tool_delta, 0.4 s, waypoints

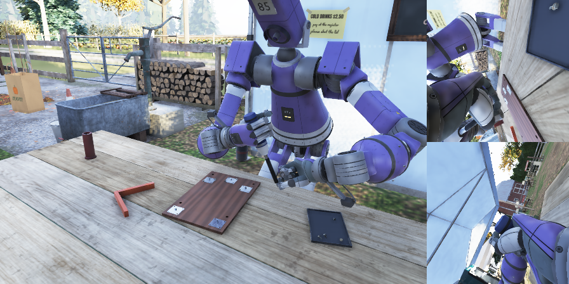R 167 210 752, 90 -42 4, 0 -9 -100, 0, tips 35 64 103, 20 38 68, 5 37 67, -9 34 62. L 175 405 738, -87 47 16, -22 -9 -97, 0, tips 19 -41 106, 19 -54 107, 6 -45 64, -10 -42 56. Base. Camera 498, 0 35 94, 100 0 0

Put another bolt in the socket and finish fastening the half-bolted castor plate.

R501500501500500500500t500502499i502506489m501507491r499511493 L495503503t500494497i500504498m500500499r500499499 B500500500
